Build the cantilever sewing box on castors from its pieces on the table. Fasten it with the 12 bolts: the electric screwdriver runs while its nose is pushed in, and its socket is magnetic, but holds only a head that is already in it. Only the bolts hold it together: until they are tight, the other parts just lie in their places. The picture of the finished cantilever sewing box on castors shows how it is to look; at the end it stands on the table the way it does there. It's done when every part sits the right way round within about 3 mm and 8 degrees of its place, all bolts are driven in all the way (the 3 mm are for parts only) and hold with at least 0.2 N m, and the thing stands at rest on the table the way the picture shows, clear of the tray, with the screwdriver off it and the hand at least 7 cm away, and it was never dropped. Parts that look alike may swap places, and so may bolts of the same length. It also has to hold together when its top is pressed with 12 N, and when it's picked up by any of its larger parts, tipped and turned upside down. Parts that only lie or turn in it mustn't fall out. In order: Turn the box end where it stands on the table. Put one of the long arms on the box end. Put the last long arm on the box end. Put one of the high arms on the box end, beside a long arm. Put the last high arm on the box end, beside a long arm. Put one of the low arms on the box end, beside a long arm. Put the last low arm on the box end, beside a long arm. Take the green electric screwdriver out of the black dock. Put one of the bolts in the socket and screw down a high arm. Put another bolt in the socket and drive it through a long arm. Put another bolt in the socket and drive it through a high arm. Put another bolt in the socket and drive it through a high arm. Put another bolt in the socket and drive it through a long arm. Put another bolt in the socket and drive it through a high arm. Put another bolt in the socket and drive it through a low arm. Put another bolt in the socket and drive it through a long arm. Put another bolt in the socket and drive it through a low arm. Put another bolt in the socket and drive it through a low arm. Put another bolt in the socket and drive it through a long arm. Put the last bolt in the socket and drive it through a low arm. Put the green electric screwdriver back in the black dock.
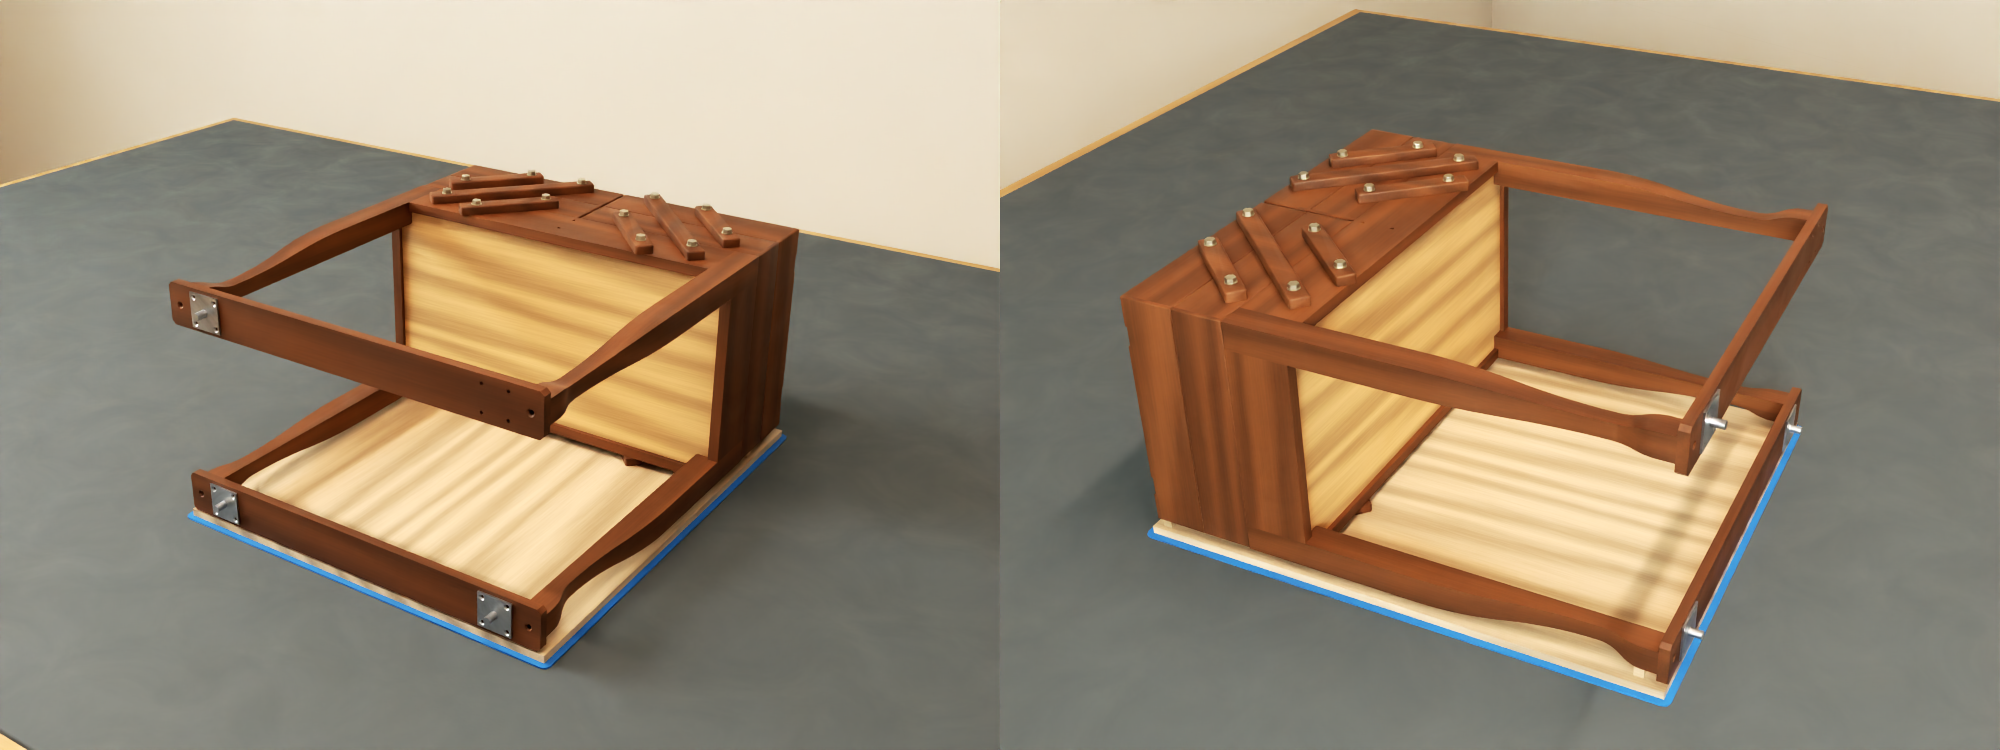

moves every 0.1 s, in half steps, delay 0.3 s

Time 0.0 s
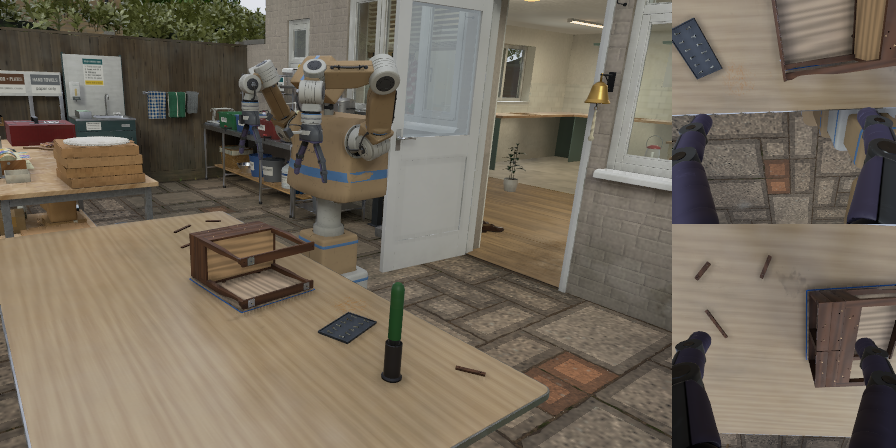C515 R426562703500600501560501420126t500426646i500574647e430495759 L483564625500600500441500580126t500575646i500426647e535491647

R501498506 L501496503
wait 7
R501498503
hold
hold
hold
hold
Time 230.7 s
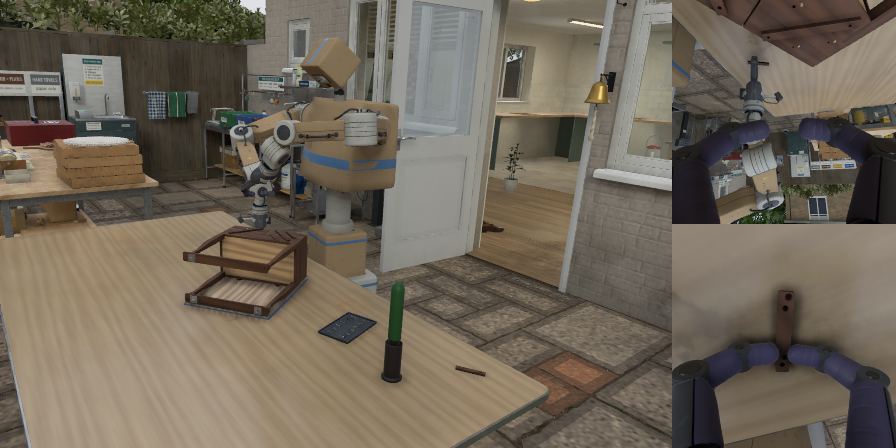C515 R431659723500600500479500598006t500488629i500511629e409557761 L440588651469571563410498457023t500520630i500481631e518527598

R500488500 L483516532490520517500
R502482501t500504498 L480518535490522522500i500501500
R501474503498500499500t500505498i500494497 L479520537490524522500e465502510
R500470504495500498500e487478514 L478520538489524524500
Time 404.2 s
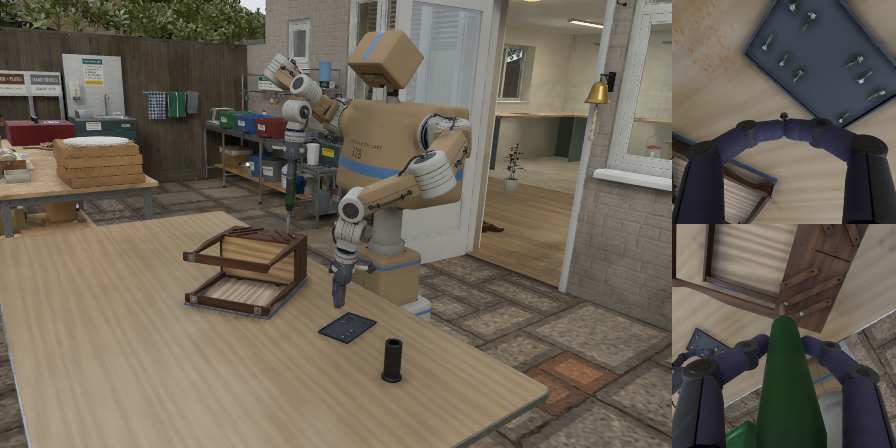C515 R469577632493599490500510600023t500481645i500521646e455491688 L505643572485597522521525405000t500507630i500493630e559546543

R533502500482470510500 L500486514520456494500i500516489
R533506500480468508500 L499486516523456494500
R529512503481468507500 L498488513523456494500
R525516502481468507500 L498488513522458493500
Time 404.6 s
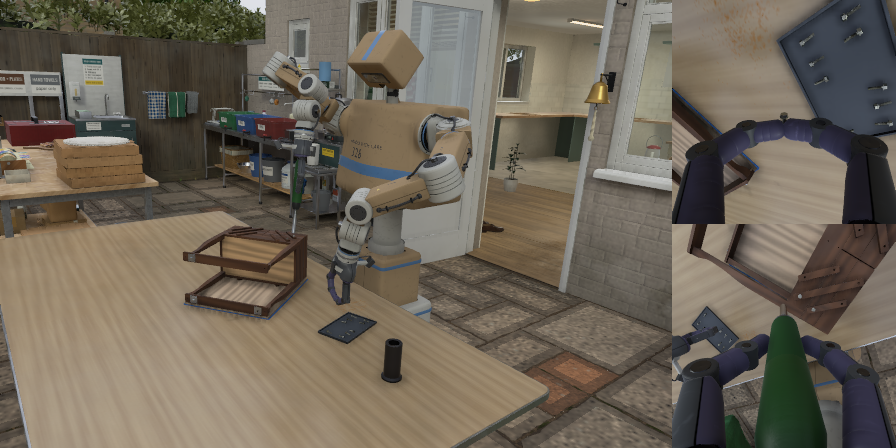C515 R474577632491597479481519596023t500481645i500521646e454490690 L504641574480594529547535419000t500507630i500493630e563548542

R523518501480470508500 L498488513523458491500
R524518499480470508500 L497488515525460490500
R524520499482468510500 L498486513525460490500
R521520497482468510500 L498486513525460490500e516504498
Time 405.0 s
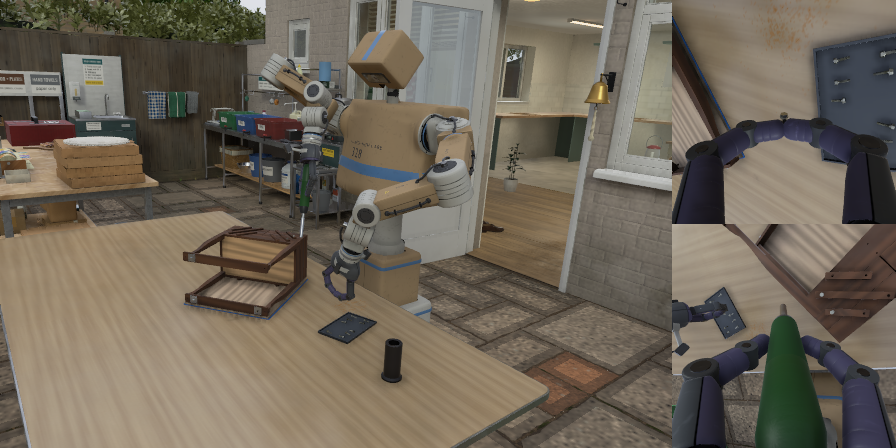C515 R481581631493592462456532584023t500481645i500521646e451493691 L503638577474589538573543448000t500507630i500493630e569551541

R520520499480468508500 L499486516527460489500
R518520498480468508500e476538504 L497488515526460486500
R518522495480470508500 L497488515526462486500
R519522489480468508500 L498486513529462485500
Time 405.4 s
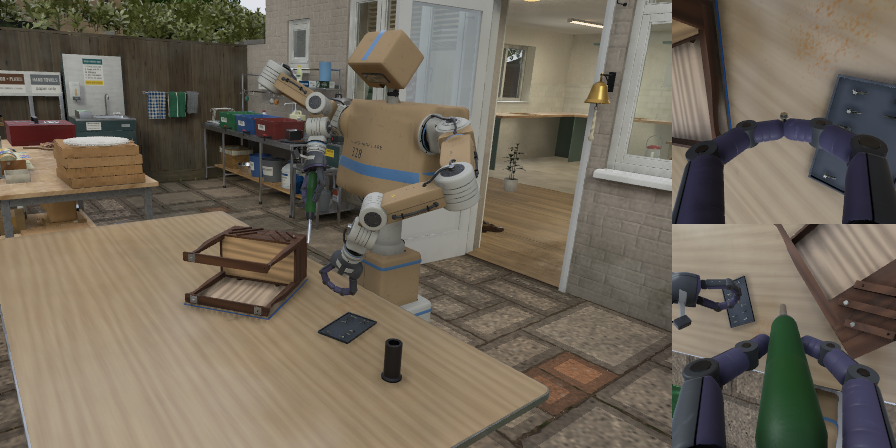C515 R485586629497585448436538567023t500481645i500521646e448498690 L502636579469583546588544480000t500507630i500493630e573552541

R522524485481468507500 L498488513529464485500
R521526483480468508500 L497488515530464484500
R521526483480470508500 L497488512527466484500
R520526480480470508500 L500490512523470487500
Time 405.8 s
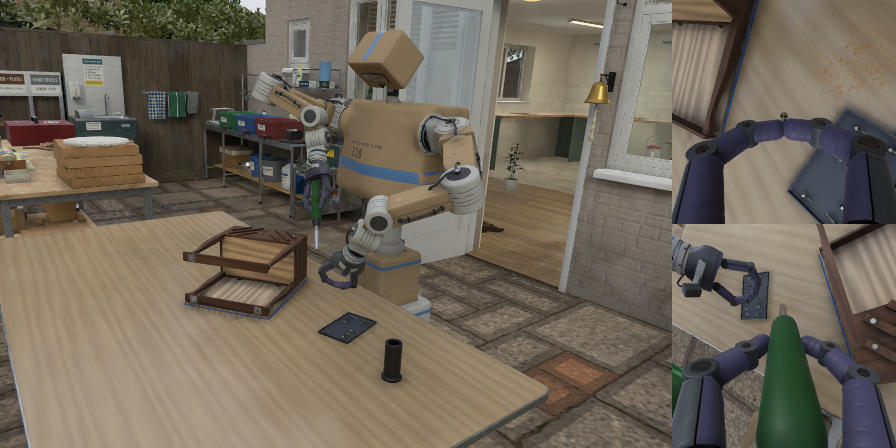C515 R490591626506578437421542545023t500481645i500521646e442510691 L502634582464577552593534513000t500507630i500493630e577555541

R518528476484476506500 L500488514518478490500
R515530474490482505500 L498484518513486494500
R513526477493490503500 L498482518507492497500
R509518482 L497484515
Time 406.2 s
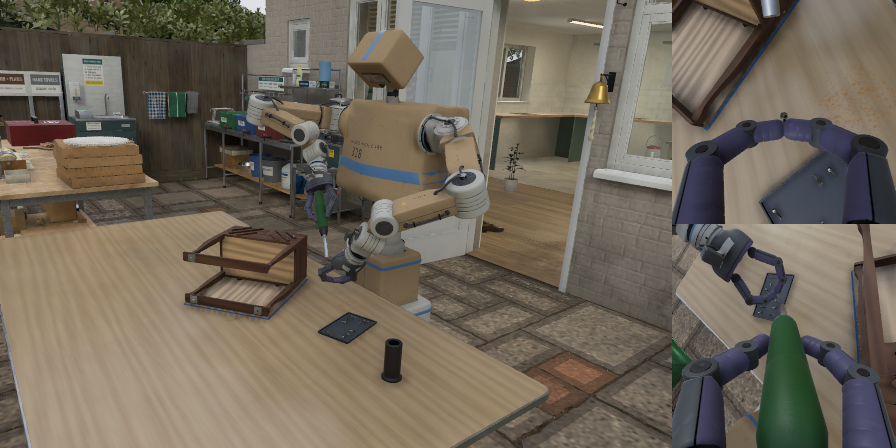C515 R494597621515570430412541522023t500481645i500521646e437528695 L501632584460572557590521538000t500507630i500493630e580557542

R505508492 L498490511500500500500
L500494507
hold
hold
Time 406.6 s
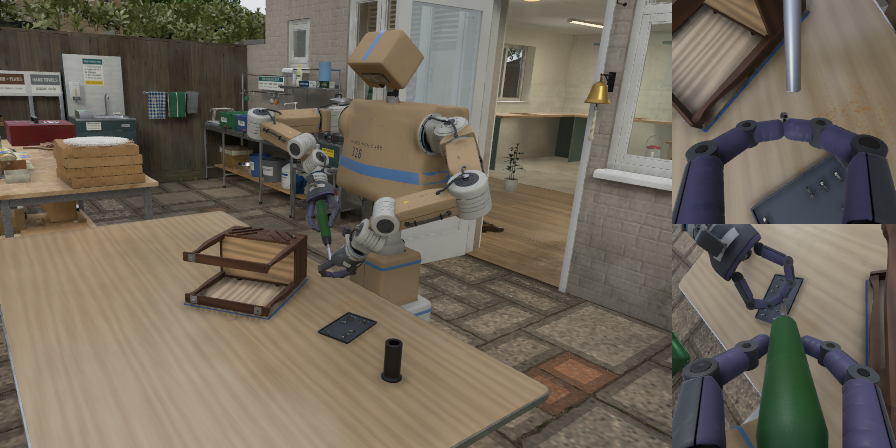C515 R495602616517568429410540517023t500481645i500521646e437535694 L500629587459571558589518542000t500507630i500493630e580557542

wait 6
L503496507
L507496512
L507496514
L506494513
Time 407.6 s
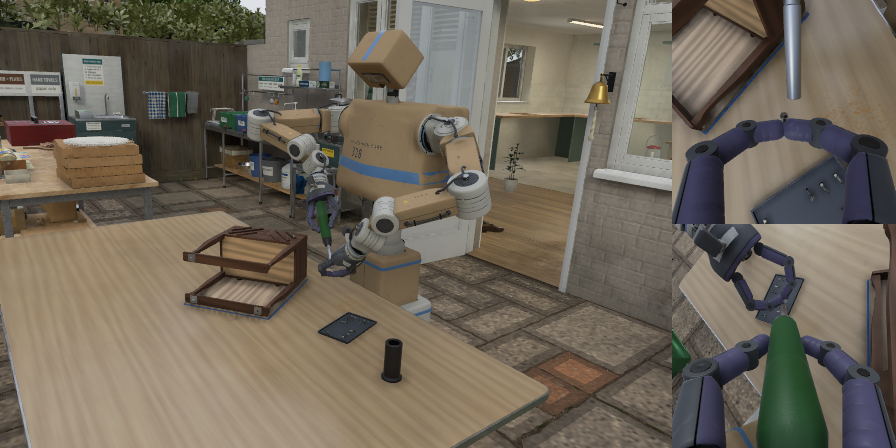C515 R495602616517568428410541517023t500481645i500521646e437536694 L501629587459570558589518541000t500507630i500493630e580557542

L503492509
L502492508
L500492507
L500494507
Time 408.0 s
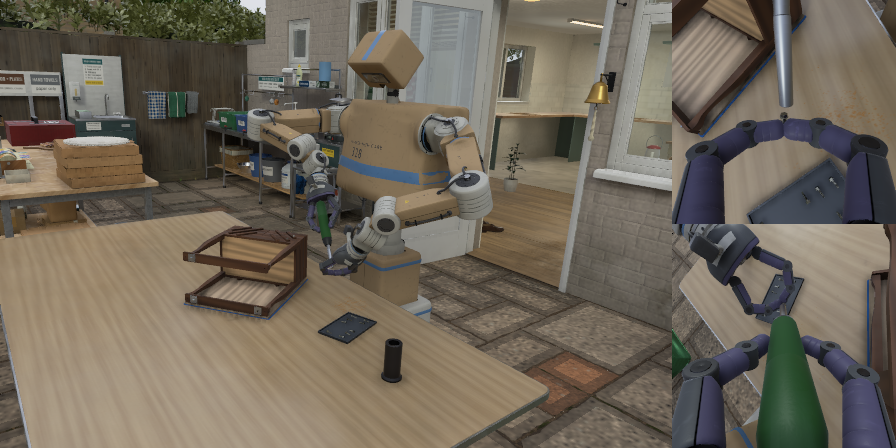C515 R495602616517568428410541517023t500481645i500521646e437535694 L502629589459570558589518541000t500507630i500493630e581557542

L498494506
L498494506
L499494504
hold
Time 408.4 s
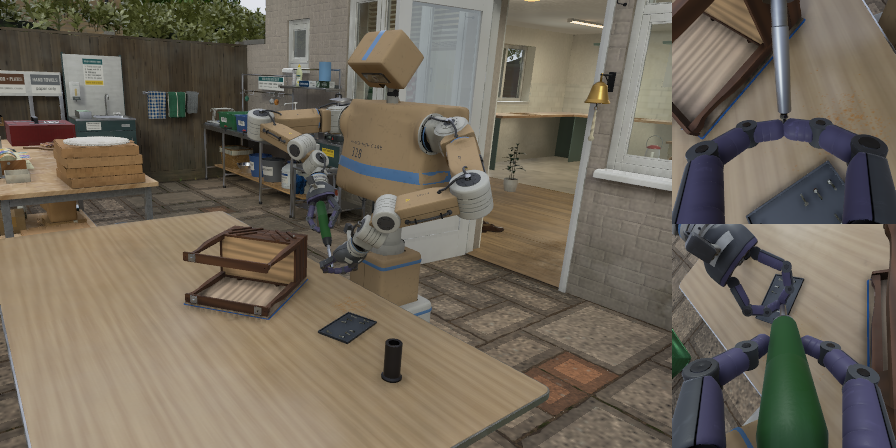C515 R495602616517568428410541517023t500481645i500521646e437536694 L502628590459570558589518541000t500507630i500493630e581557542

hold
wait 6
R501496503501502498500
R501496503502506494500
R502496501503512488500i500459476
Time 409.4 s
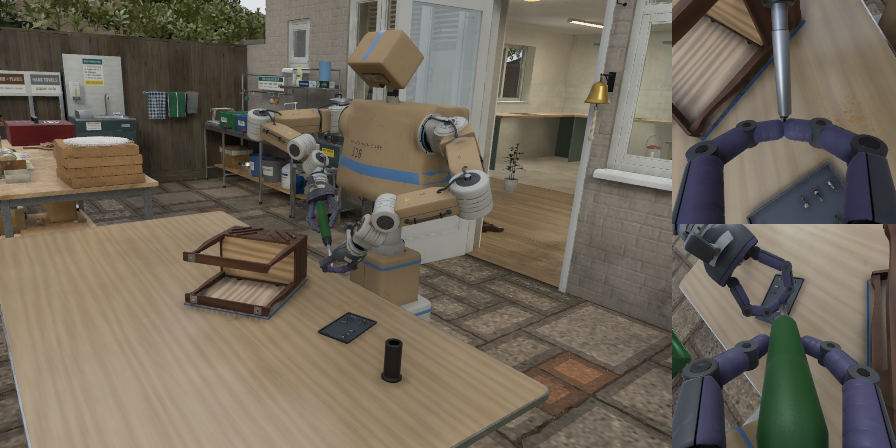C515 R495602616517568428410541517023t500481645i500521646e437535694 L501627590459570558589518541000t500507630i500493630e581557542

R501498503503520481500
R501498503506524476500
R501498503508526474500e501498498
R502496501508526474500
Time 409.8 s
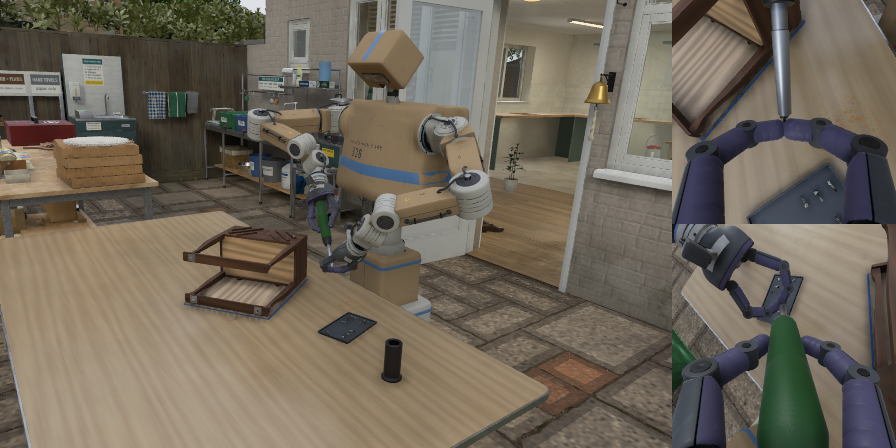C515 R495602616517568429416547525023t500481645i500521646e437536694 L501627590459570558589518541000t500507630i500493630e581557542

R500496500506528473500
R500496500507528471500
R499496502507526471500
R501496503508526474500
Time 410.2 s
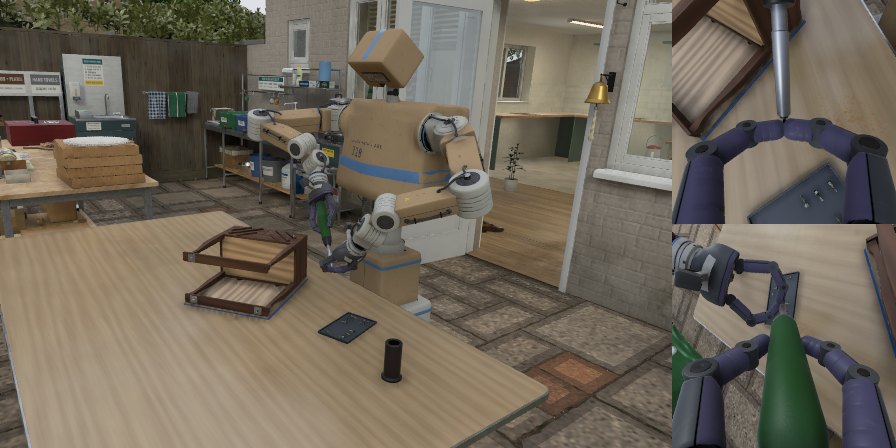C515 R495602616516569429433560543023t500481645i500521646e437536694 L502627590459570558589518541000t500507630i500493630e581557542

R501496503508526474500
R502496501508526474500
R501498503508526474500
R502496501508526474500
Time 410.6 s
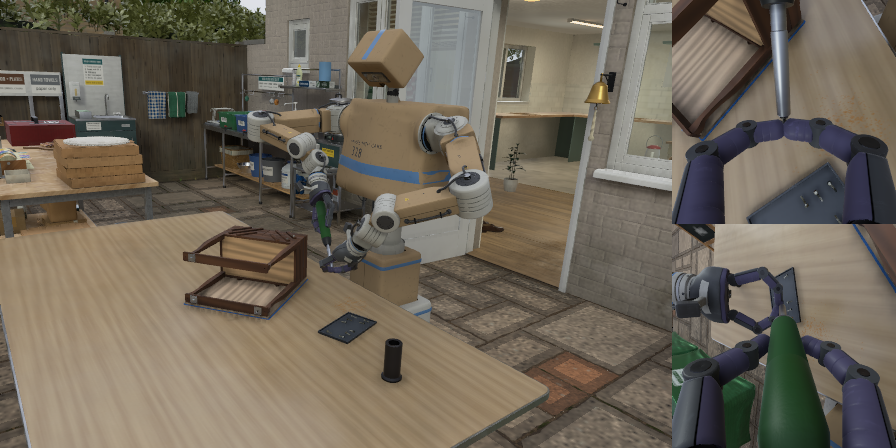C515 R495601616517569430455569557023t500481645i500521646e437537694 L501627591459570558589518541000t500507630i500493630e581557542

R502496501506526473500
R502496504506526473500e500500500
R501496506508528474500 Le496500499
R499496504509526472500
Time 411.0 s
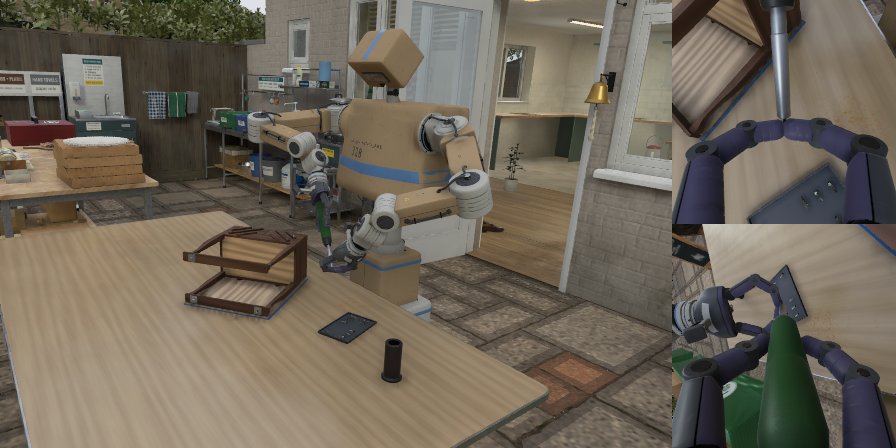C515 R495602615517570431481571567023t500481645i500521646e437538694 L501627591459570558589518541000t500507630i500493630e581557542

R499492502509526472500
R499498504508526474500
R501494503506526476500
R499496504505522477500
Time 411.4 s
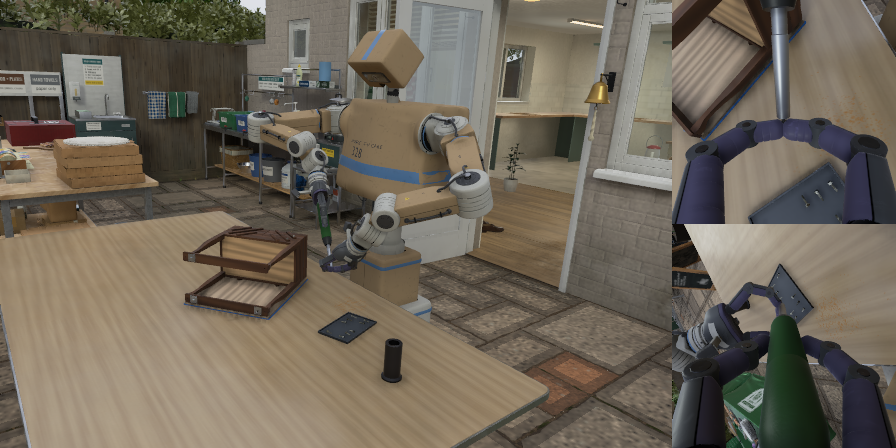C515 R495602616518571432508568573023t500482645i500521646e437538694 L501627591459570558589518541000t500506630i500493630e581556542

R499496504504514483500
R499496504502506494500
R499494504498496506500
R499496504497488512500
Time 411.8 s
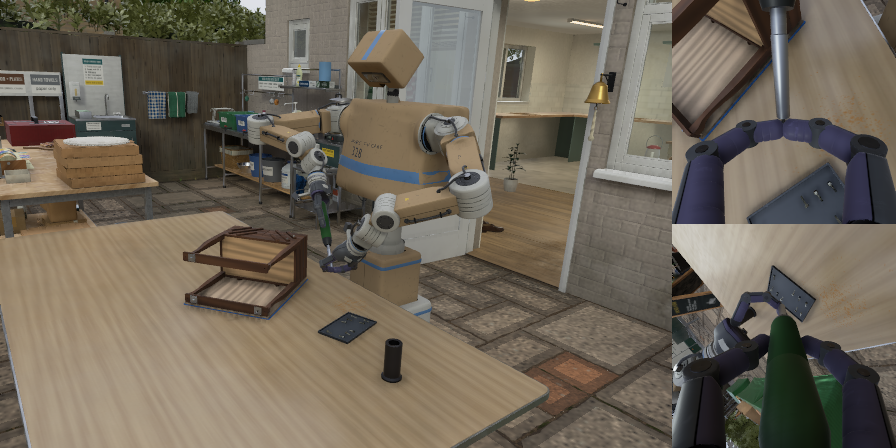C515 R495602616519571432530562572023t500482645i500521646e437540695 L501627591459570558589518541000t500506629i500493630e581556542

R499496504496486514500 L501496503
R499496504498490511500 L501496506
hold
R501496503499498502500
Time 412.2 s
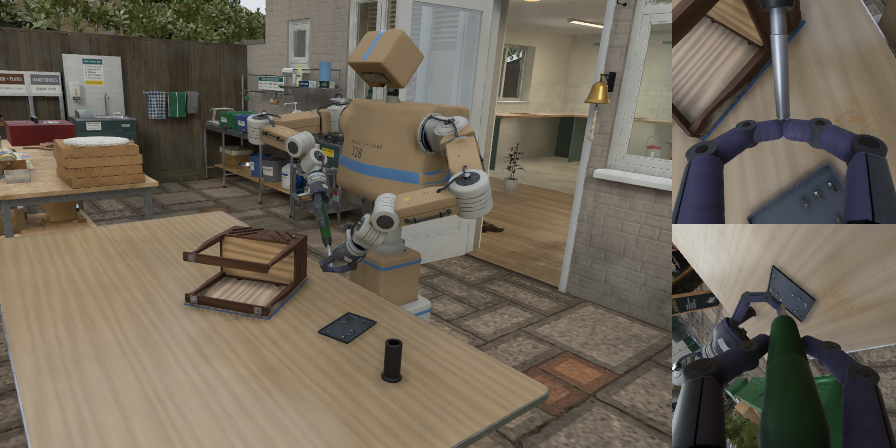C515 R495602616518571432522565573023t500482645i500521646e437539695 L501627591459570558589518541000t500506629i500493630e581556542

hold
hold
hold
hold
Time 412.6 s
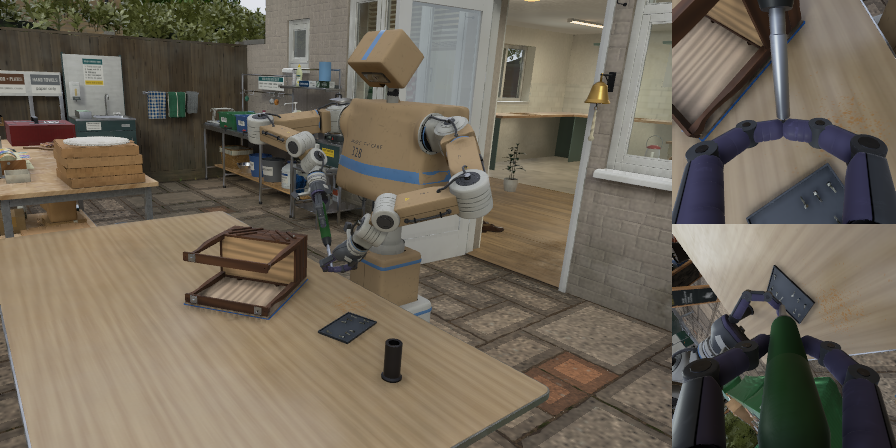C515 R495602616518571431519566573023t500482645i500521646e437539695 L502627591459570558589518541000t500506629i500493630e581556542

hold
Lt500490493
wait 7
L499498504t500494496i500511493
Lt500499499i500502499
Lt500502500i500498500
Lt500504500i500496500
Lt500506500i500493500
R502496504 Lt500505500i500495500
hold
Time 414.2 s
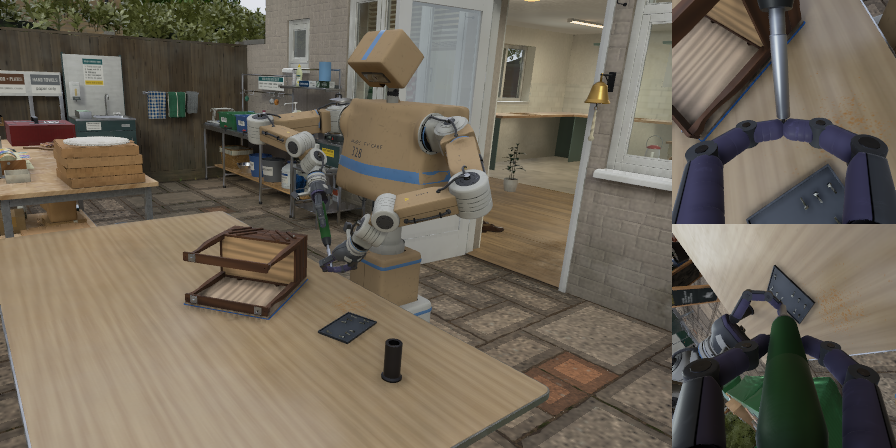C515 R495602616518571432519566573023t500481645i500521646e437539695 L501627591459570558589518541000t500507629i500493630e581557542

hold
L504498498
R499492504 L507504486494504501500
R500490507 L509508479487514506500
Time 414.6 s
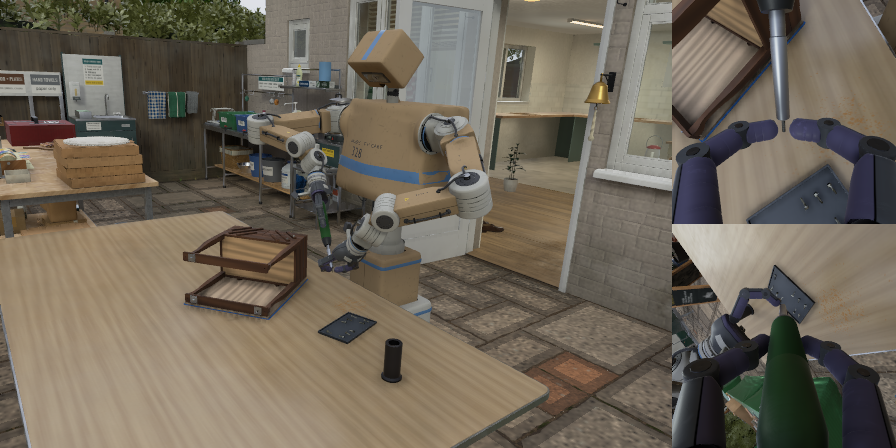C515 R495602616518571431519566573023t500482645i500521646e437539695 L501627591459570558589518541009t500513629i500487630e581557542

R498488511 L507510486477530513500
R497486515502500501500 L504510493466542519500
R495480518 L502510497460548521500
R494474520504500501500 L505510496461550520500
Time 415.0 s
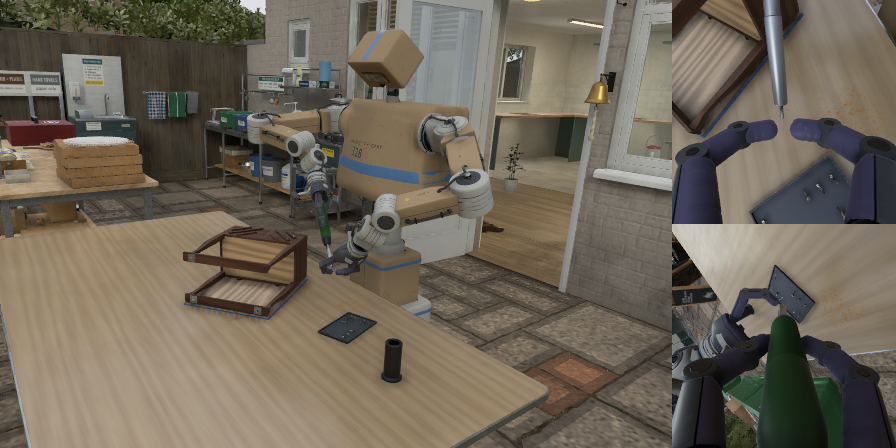C515 R495601616518571432519566573023t500482645i500521646e437538695 L503629588460573556591523534009t500513629i500487630e580556541

R489466521509500501500 L507512493462550518500
R483462518514502504500 L507514490463552516500
R478462512518502505500 L508516488463554516500
R473460509522502507500 L507514486466554516500e469484499
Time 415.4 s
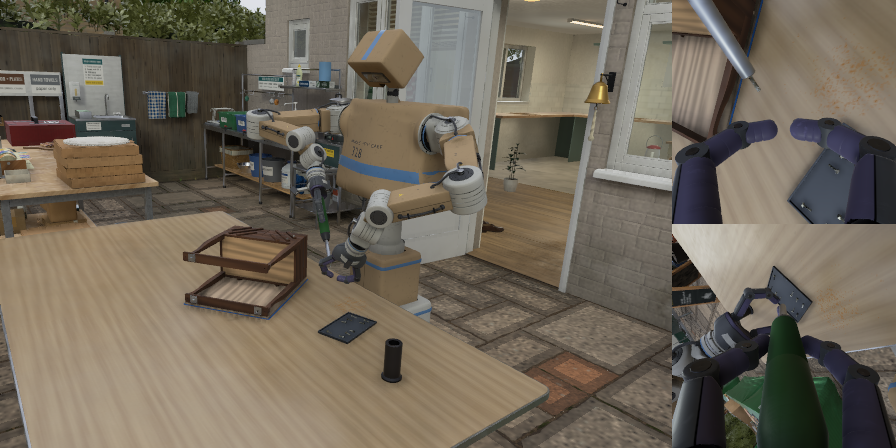C515 R493597620518572433518564575023t500482645i500521646e436532696 L504632586467581548591541493009t500513629i500487630e576553541

R468454508526502508500 L509516487468556512500
R466450509529502507500 L510516485467558510500
R467448510529502507500 L510516485468558508500
R467450510529502507500 L509516487468558508500
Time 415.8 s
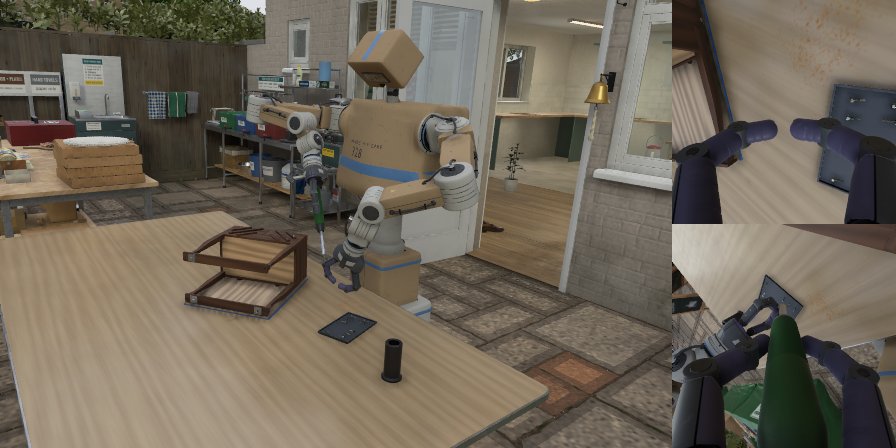C515 R488590622514581444517554582023t500482645i500521646e438517694 L505636583474589538575544450009t500513629i500487630e570551541

R464450507531502508500 L507516486470560506500
R462456506529502510500 L510516485472560503500
R461462505529502510500 L510516485473562501500
R460474507529502507500e540460471 L508516484477562499500
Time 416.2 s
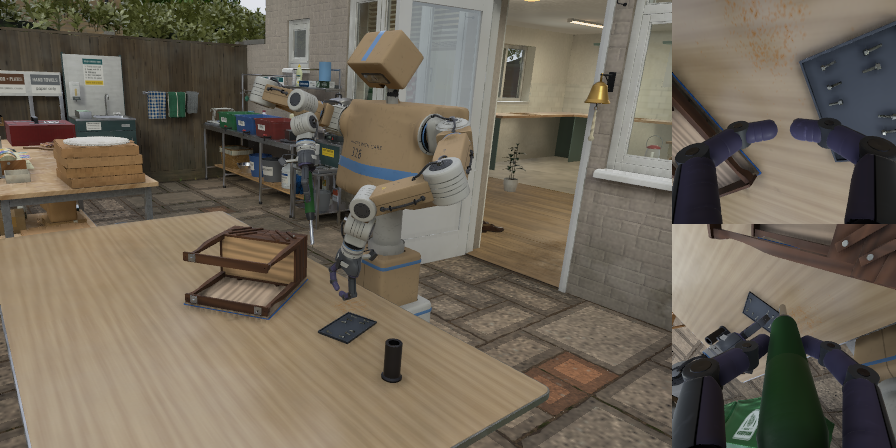C515 R481581624509592462516537592023t500481645i500521646e444505692 L507640579482595527543532416009t500513629i500487630e564549542

R457486510529502507500e544462469 L507514486481562497500
R456492512528502509500e551466466 L506512487484564495500
R456494512526502508500e553472463 L505512489488564492500e454488520
R458496513523502508500 L506512487492560490500
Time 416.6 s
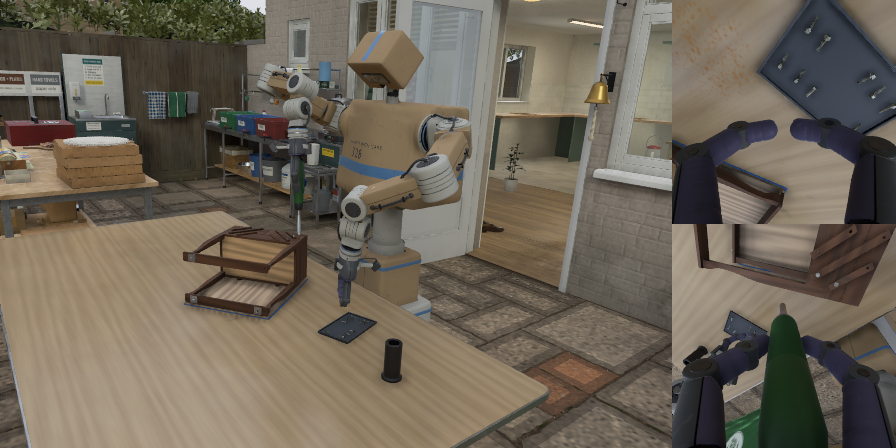C515 R472575625503598482515517597023t500481645i500521646e452496687 L509644575491598516501516401009t500513629i500487630e557547545

R464502515516502505500 L504516491494548491500
R472512517509500504500 L503522495496534495500
R481512518 L503524499
R491508513 L502520501498504499500
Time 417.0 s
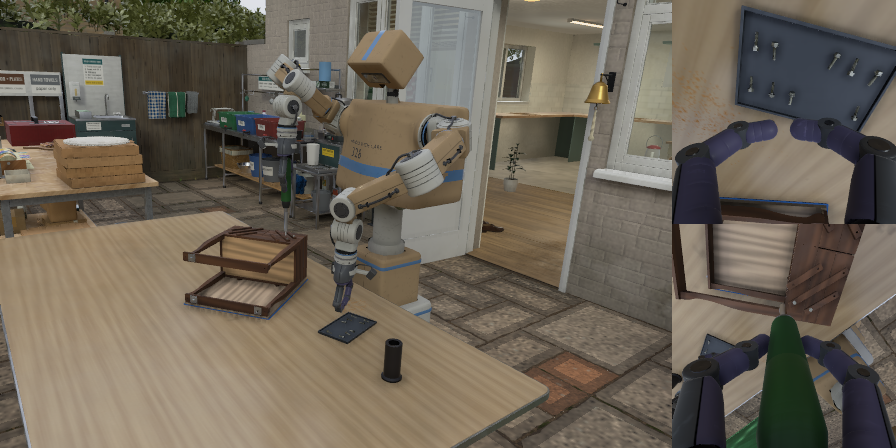C515 R463575627498600501516500599023t500481645i500521646e460492681 L510648571502599511460511409009t500513629i500487630e548546548

R497502508 L503510502
hold
hold
hold
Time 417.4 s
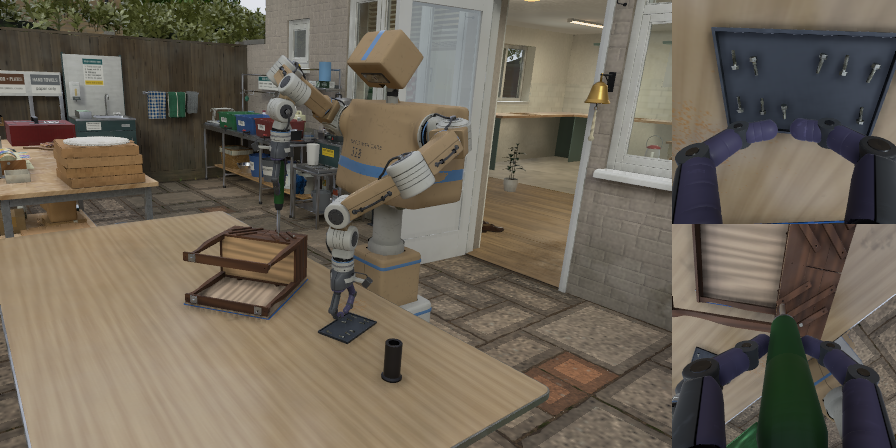C515 R459578630497600503516497599023t500481645i500521646e458494681 L511653571506599509450511414009t500513629i500487630e546549550

hold
hold
hold
hold
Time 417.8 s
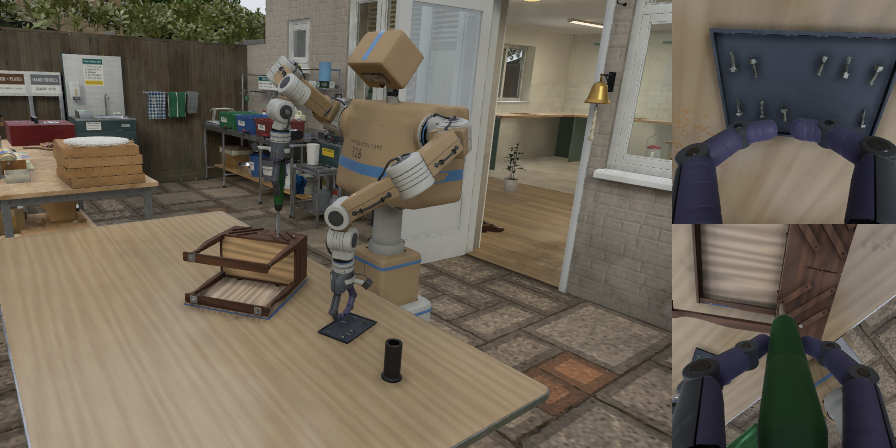C515 R459578630497600503516497599023t500481645i500521646e458494681 L511653571505599509450511414009t500513629i500487630e546549550

hold
R499496504
R497496505
R496496507
R498498506
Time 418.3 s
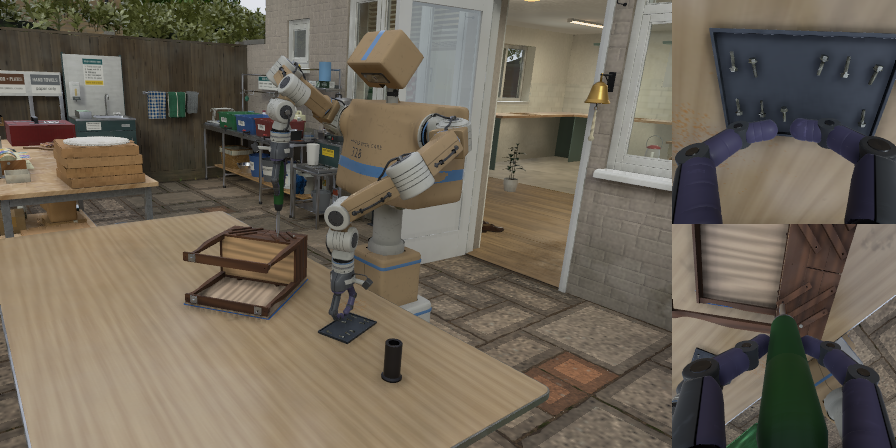C515 R459578630497600503516497599023t500481645i500521646e458494681 L511653571505599509450511414009t500513629i500487630e546549550

R499500504
R501502506
L501498503
R502500504
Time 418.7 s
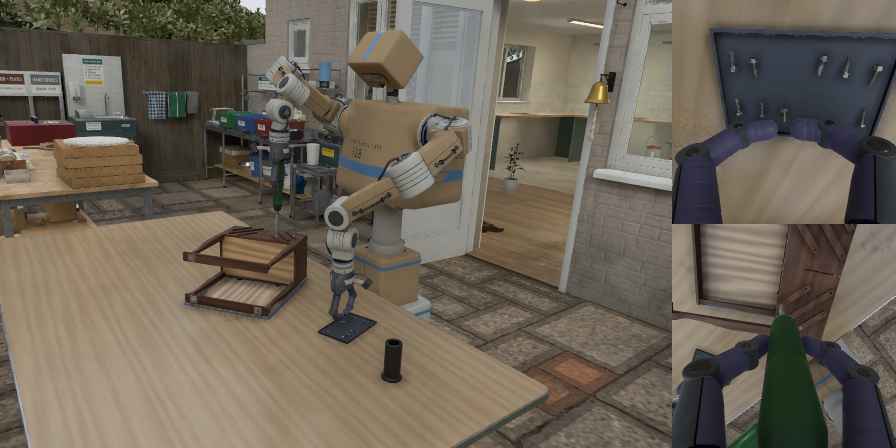C515 R458579630497600503516497599023t500481645i500521646e458494682 L511653571505599509450511414009t500513629i500487630e546549550

R502500504
R502502504
hold
R501500503
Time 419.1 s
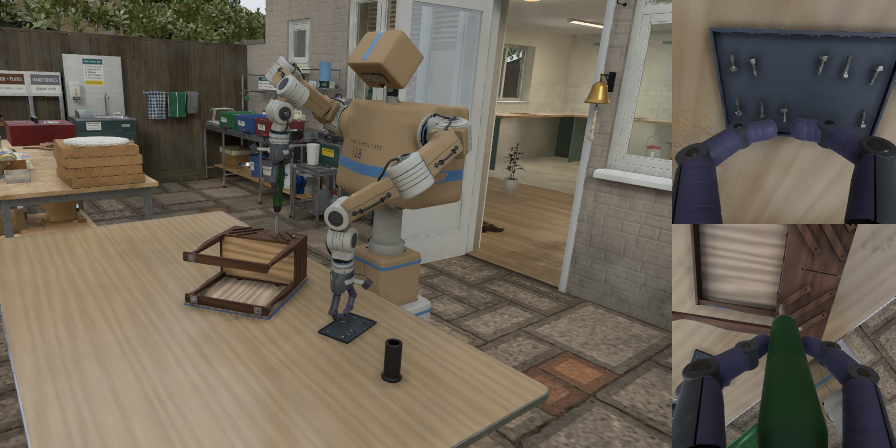C515 R458580630497600503516497599023t500481645i500521646e457494681 L511653571505599509450511414009t500513629i500487630e546549550

hold
hold
hold
hold
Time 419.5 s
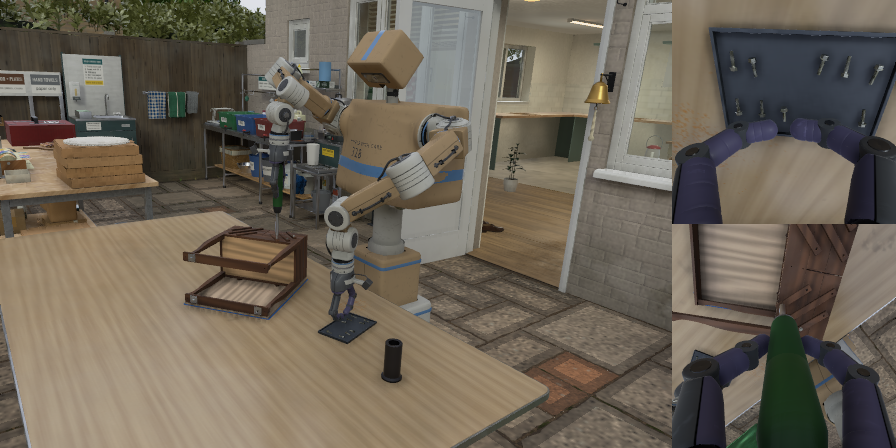C515 R458580630497600503516497599023t500481645i500521646e457495681 L511653571505599509450511414009t500513629i500487630e546549550

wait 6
R501504506
R501512506
R502516504 L501496503
R501514503
R502516504
R499512504
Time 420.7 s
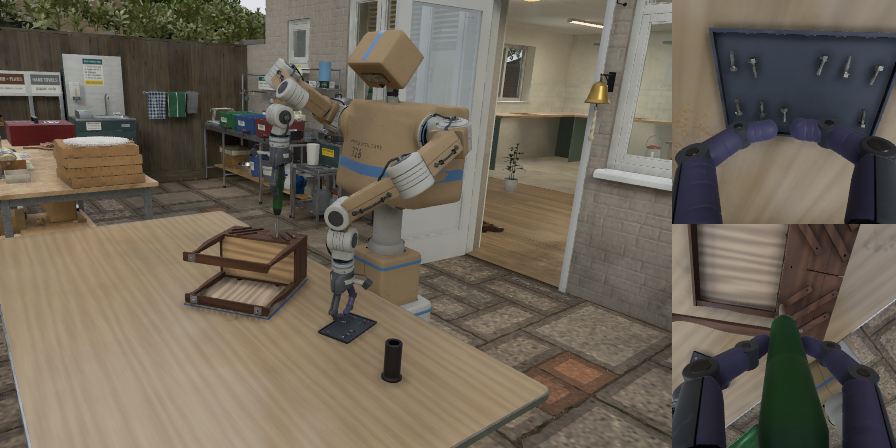C515 R458582630497600503516497599023t500481645i500521646e457496681 L511653571505599509450510414009t500513629i500487630e546549550

R499514504
R499514504
R501514506i500459478
hold
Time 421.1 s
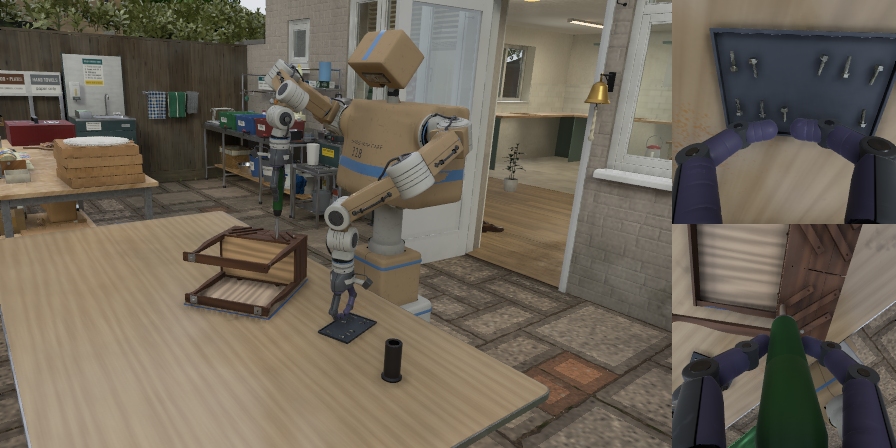C515 R458583630497600503516498599022t500482645i500521646e456497681 L511653571505599509450510414009t500513629i500487630e546549550

hold
hold
hold
R501516506
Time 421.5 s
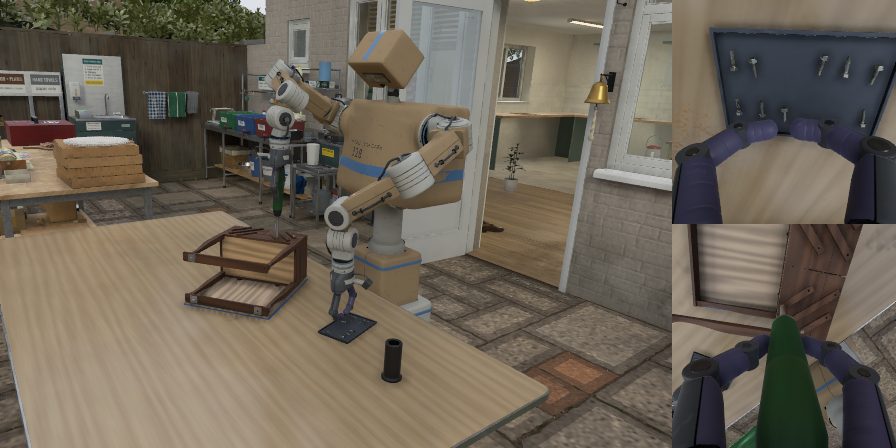C515 R458583630497600503516498599022t500482645i500521646e456497681 L511653571505599509450510414009t500513629i500487630e546549550

hold
R501516506
hold
hold
